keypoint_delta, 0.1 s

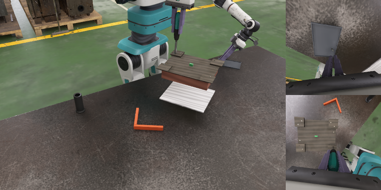R 168 479 1191, -2 100 -2, -83 0 56, 27. L 500 758 1410, -50 86 5, -11 -1 -99, 8. Base. Camera 802, 0 59 81, 100 0 0

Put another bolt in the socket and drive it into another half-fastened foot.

R500499500478500514522500484 L500500500500500496501500505 B500500500
